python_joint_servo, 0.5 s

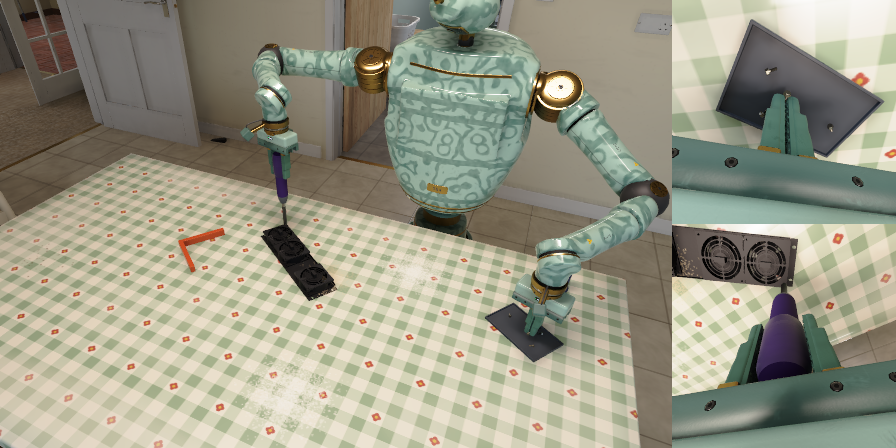R joints 67 89 -61 126 123 -106 87, 357 -396 203, 1 3 -100, -29 -96 -3, 37. L joints 52 52 -59 95 94 -101 -130, 472 316 27, 0 0 -100, -34 -94 0, 2. Torso joints 304. Base. Camera 1306 206 821, -74 -34 -58, -42 91 1
right.servo_j([1.173, 1.552, -1.060, 2.206, 2.143, -1.844, 1.522])
right.gripper.move(0.037)
left.servo_j([0.905, 0.900, -1.037, 1.666, 1.634, -1.771, -2.275])
left.gripper.move(0.002)
torso.move(0.304)
base.move(0.000, 0.000, 0.000)

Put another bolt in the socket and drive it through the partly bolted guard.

right.servo_j([1.143, 1.788, -1.186, 2.027, 2.300, -1.431, 0.874])
right.gripper.move(0.027)
left.servo_j([0.998, 0.896, -1.073, 1.724, 1.748, -1.869, -1.771])
left.gripper.move(0.000)
